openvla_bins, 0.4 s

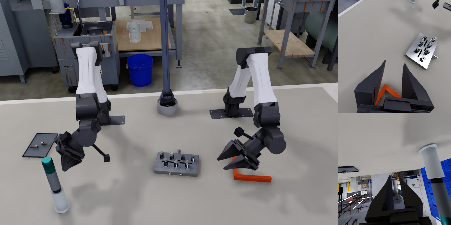R -362 190 1068, -73 68 11, 39 54 -74, 20. L 188 173 1058, -71 69 16, -34 -53 77, 45. Camera 847, -1 -81 -58

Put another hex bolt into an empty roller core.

65 110 163 130 160 144 67 128 128 128 128 128 128 155
